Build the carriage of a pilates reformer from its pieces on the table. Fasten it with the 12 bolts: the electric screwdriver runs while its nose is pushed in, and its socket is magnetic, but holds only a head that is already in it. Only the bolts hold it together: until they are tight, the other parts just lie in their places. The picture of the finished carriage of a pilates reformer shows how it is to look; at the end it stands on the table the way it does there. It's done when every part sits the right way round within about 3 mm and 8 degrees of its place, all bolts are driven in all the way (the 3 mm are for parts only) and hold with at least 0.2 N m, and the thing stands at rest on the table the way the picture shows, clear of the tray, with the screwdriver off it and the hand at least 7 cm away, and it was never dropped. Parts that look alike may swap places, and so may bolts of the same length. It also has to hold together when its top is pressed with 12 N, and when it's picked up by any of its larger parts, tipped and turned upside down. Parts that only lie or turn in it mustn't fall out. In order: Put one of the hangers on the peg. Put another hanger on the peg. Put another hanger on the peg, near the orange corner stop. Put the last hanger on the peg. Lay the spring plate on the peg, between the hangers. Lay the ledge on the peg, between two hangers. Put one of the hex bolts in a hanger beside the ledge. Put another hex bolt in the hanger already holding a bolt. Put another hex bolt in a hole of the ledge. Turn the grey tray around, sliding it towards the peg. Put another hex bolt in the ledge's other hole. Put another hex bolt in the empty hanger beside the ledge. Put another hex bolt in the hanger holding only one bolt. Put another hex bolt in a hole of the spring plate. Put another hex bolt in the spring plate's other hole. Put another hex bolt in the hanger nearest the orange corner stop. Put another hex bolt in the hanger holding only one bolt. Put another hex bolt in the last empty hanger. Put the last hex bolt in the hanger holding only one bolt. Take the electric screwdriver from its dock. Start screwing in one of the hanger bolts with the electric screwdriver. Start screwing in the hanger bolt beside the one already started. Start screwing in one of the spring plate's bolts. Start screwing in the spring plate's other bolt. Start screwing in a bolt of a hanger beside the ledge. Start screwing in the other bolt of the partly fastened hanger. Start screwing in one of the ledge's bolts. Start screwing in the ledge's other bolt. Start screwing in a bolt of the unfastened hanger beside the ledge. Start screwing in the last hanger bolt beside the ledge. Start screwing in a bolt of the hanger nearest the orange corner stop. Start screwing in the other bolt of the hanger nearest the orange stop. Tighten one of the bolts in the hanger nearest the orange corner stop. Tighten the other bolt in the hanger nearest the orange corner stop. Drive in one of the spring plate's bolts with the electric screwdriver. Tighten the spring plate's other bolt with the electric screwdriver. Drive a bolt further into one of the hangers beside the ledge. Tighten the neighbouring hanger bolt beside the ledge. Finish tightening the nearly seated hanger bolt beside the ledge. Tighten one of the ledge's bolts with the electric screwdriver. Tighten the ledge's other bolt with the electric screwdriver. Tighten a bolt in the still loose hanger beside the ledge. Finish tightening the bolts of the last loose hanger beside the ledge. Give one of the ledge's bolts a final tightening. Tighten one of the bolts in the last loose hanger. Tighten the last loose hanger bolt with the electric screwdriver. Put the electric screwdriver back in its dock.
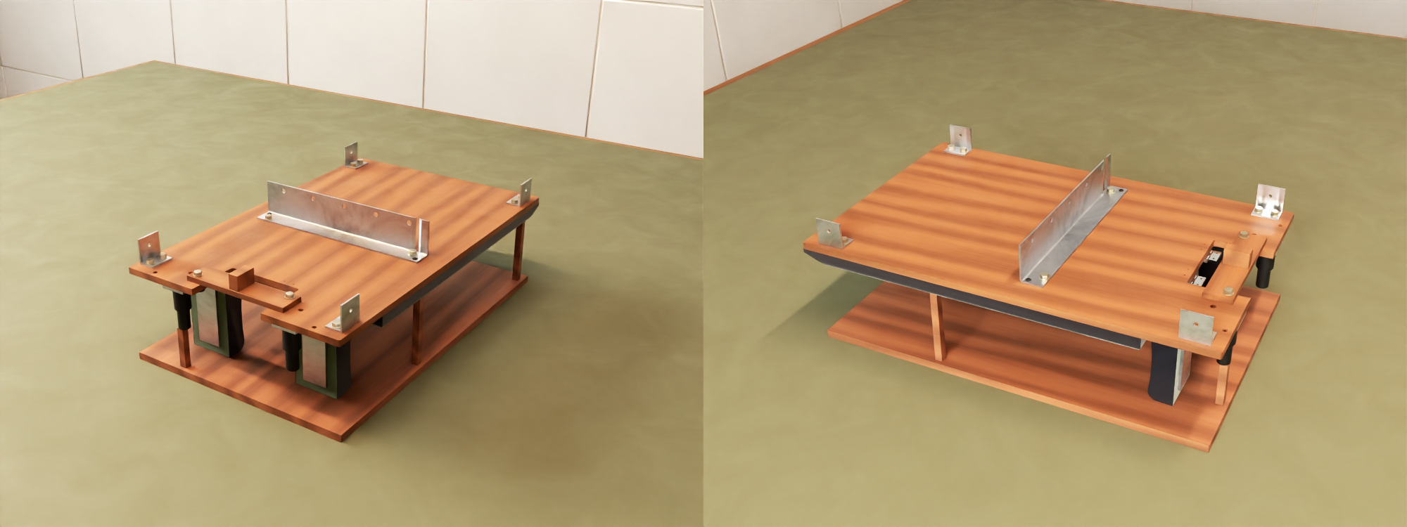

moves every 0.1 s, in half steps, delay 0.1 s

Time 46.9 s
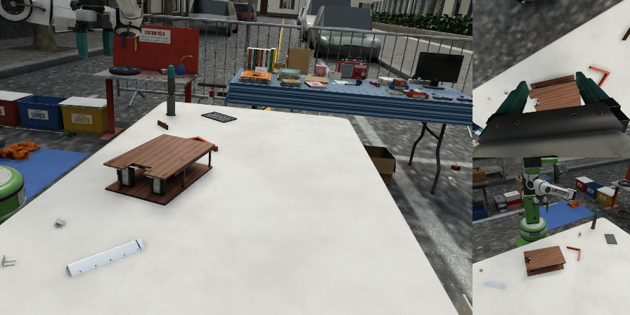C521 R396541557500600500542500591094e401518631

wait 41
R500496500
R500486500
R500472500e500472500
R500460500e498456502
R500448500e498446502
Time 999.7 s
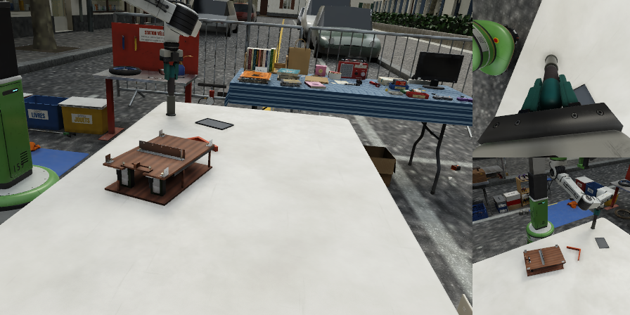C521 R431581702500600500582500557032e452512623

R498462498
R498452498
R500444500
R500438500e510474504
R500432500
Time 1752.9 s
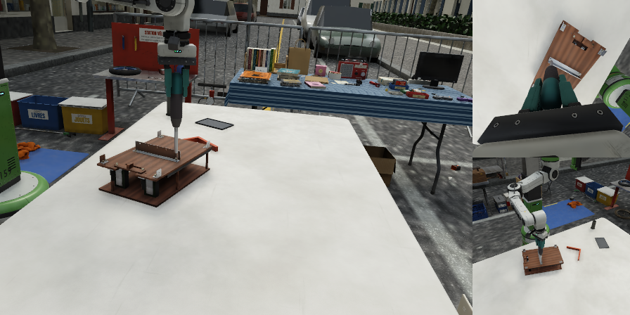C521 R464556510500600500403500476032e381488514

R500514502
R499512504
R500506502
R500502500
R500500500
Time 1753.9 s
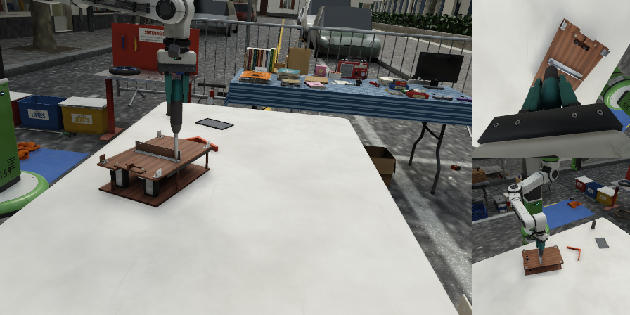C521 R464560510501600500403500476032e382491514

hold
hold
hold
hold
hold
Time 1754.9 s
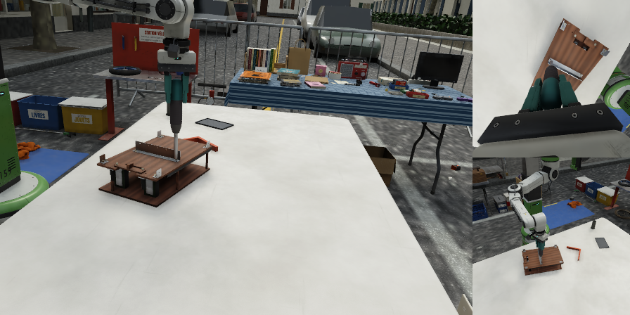C521 R464560510500600500403500476032e381491514

R500500502500588500500e500514502
R498500502500586500500
R498500502500530500500
R498500502500458500500
R500500500500418500500
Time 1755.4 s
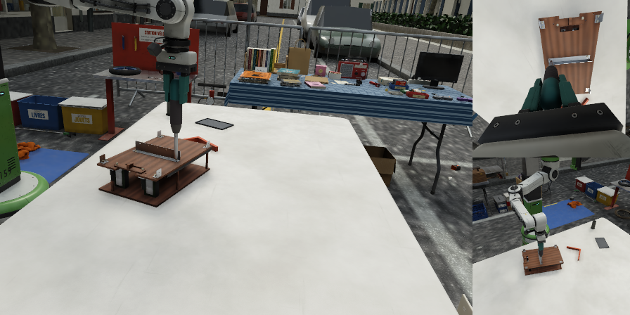C521 R463560510500600499404500527032e381493514

R500500500500408500500
R500500500500406500500
R500500500500406500500
R502500498500408502500
R502500500500412502500
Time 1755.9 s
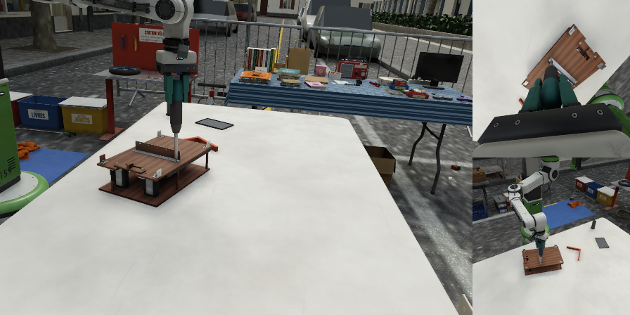C521 R464560510501600500417501445032e381491514

R500500500500470500500
R498500500500544500500
R498500500500584500500
R498498500500590500500
R498498500500560500500e498510502
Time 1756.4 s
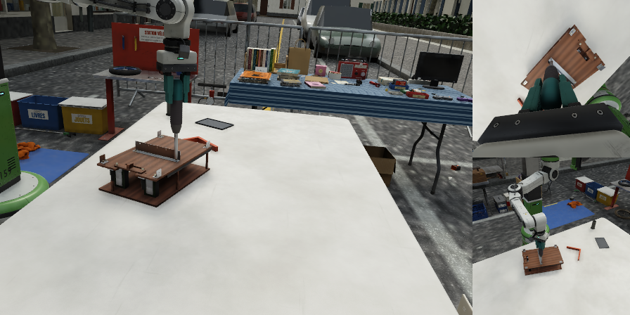C521 R464560510501600500413500450032e382490514

R498500500500524500500
hold
hold
hold
hold
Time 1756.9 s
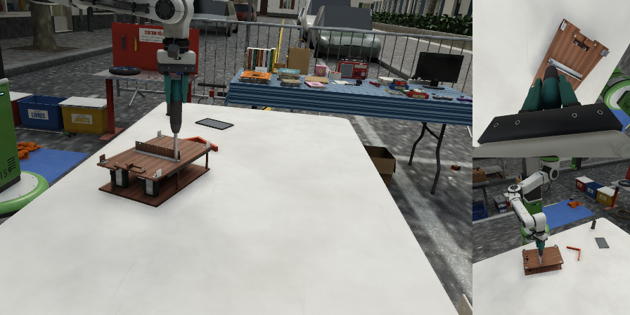C521 R463560510501600500403500475032e381492514

hold
R500500502
hold
R498500502
hold
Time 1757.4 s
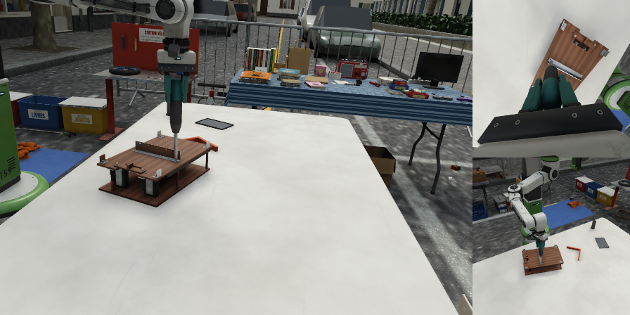C521 R463560510501600499403500475032e381491514

hold
hold
hold
hold
hold
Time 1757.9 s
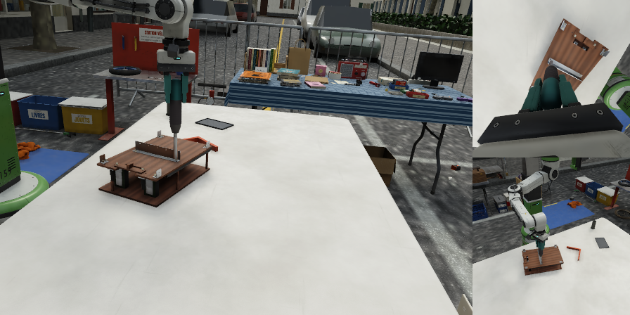C521 R463560510501600499403500475032e381491514

R502500500
R504500501
R506500499
hold
hold
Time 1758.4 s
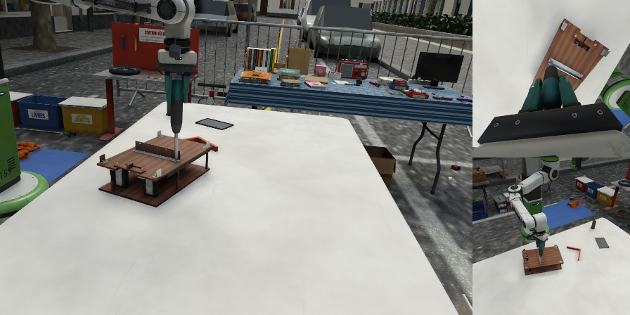C521 R464560510500600500403500475032e382491514

hold
hold
hold
hold
hold
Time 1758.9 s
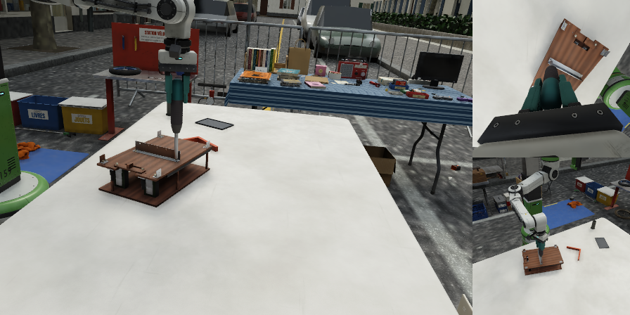C521 R464560510500600500403500475032e382491514

R498500502500524500500
R495500503500562500500
R495500503500586500500
R496500501500592500500
R498500500500544500500
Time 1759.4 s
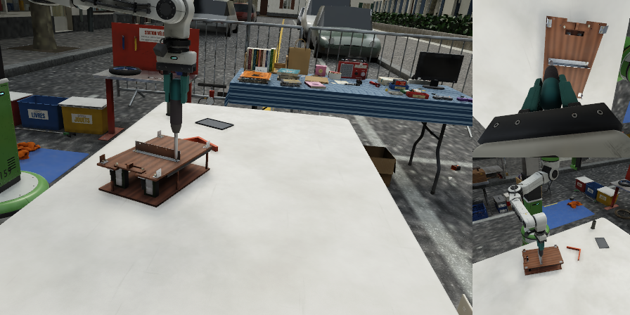C521 R463560510500600499403500522032e381492514

R500500498500470500500
R502500498500422500500
R502496500500408500500
R502496500500406500500
R502496500500408500500
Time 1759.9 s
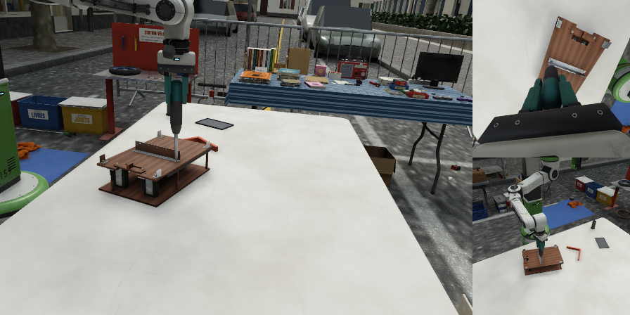C521 R464561510501600500402500480032e381491514

R500496502500408500500
R500496502500408500500
R498496500500456500500
R498496500500530500500
R498496500500578502500e500510502
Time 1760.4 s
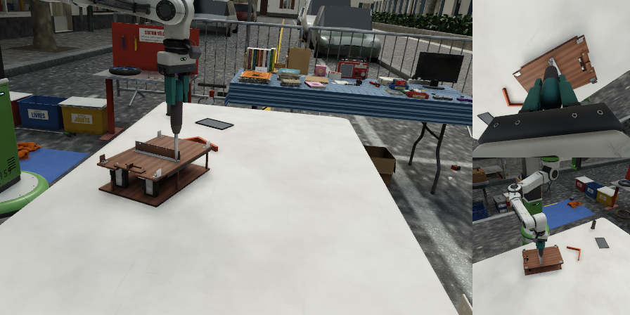C521 R464561510501600500433501425032e382490514

R498496500500592502500
R498496500500568500500
R498496500500530500500
hold
hold
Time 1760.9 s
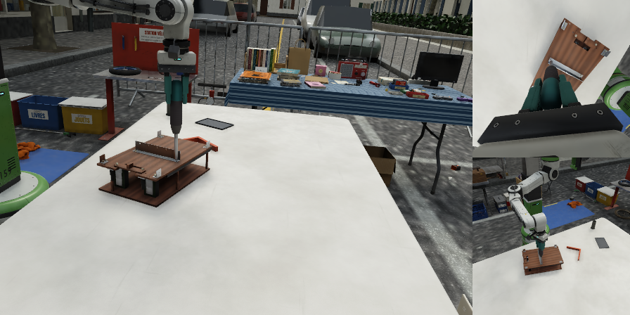C521 R464561510501600500403501475032e381492514

hold
hold
hold
hold
hold
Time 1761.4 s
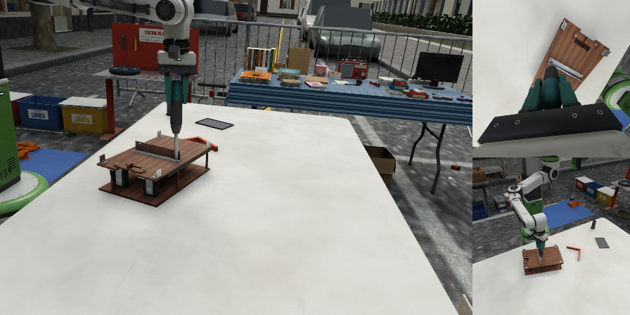C521 R464561510501600500403501475032e381492514

hold
R500498500
hold
hold
hold
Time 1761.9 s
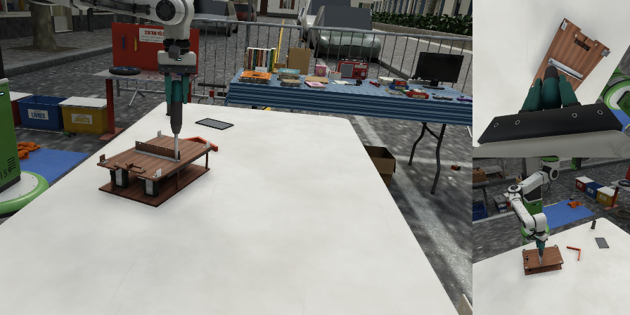C521 R464561510501600500403500475032e381492514

hold
hold
hold
hold
hold
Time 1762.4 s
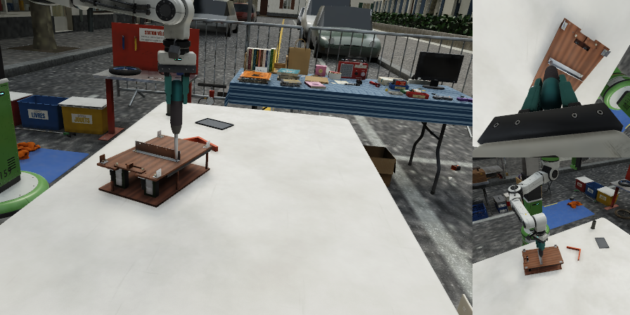C521 R464561510501600500403500475032e381492514

hold
R500500500
hold
hold
hold
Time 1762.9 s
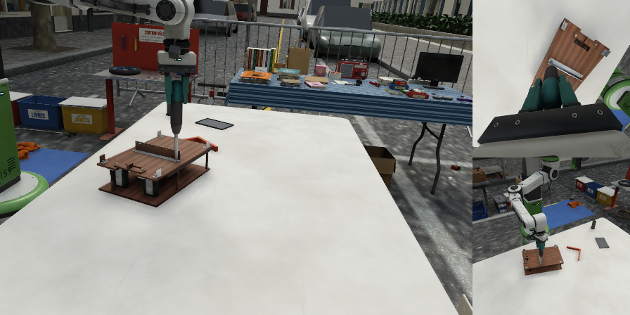C521 R464561510500600500403500475032e382492514

hold
hold
hold
hold
hold
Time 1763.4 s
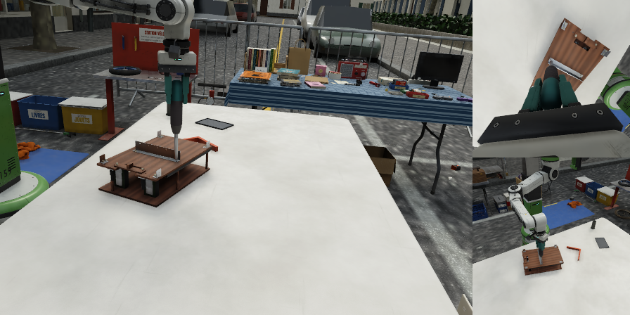C521 R464561510500600500403500475032e382492514

R500502502
R498506502
R498510502
hold
hold
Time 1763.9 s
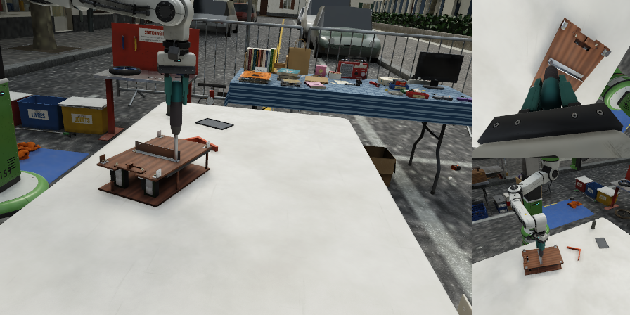C521 R464562510501600499403501475032e381492514

hold
hold
R500498500
R500492500
hold
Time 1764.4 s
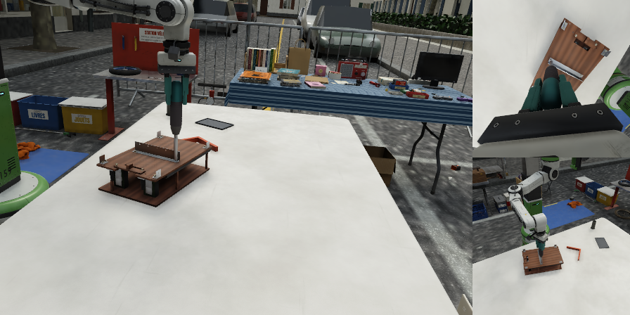C521 R463561510500600500403500475032e381492514

R500498500
R500504500
R500510500
R500510500
hold
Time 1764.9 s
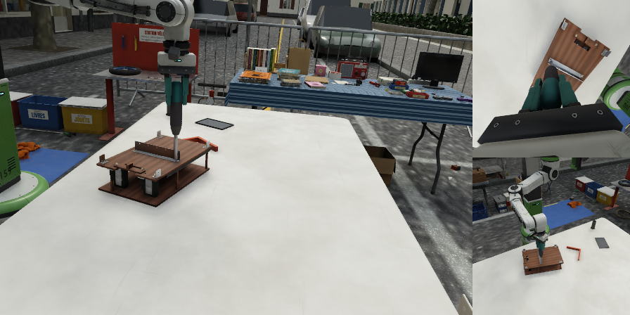C521 R464562510500600500403500475032e382492514

hold
R500504500
R500498500
R500494500
hold
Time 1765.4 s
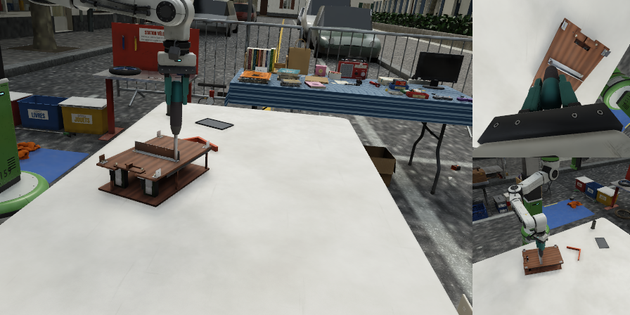C521 R464561510500600500403500475032e382492514

hold
R502506500
R502510500
hold
R500506500
